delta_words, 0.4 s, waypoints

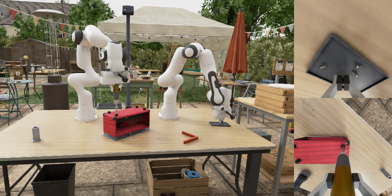R -188 194 1244, 2 100 -2, -72 0 -70, 34. L 615 496 1583, -4 100 5, -82 0 -57, 2. Camera 1281, 0 19 98, 100 -2 0

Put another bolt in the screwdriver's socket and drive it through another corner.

R right 45 up 40 away 20 ccw 15 close 10 L left 42 up 46 near 34 tipnear 2 ccw 5 tipleft 4 open 3
